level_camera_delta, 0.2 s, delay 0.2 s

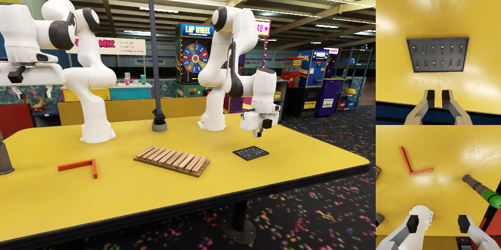R -543 103 661, 1 100 0, -95 1 -31, 62. L 322 295 793, 0 100 0, 88 0 47, 11. Camera 401, 0 30 95, 100 -1 0

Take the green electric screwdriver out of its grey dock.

R398496484501501501500 L500500500
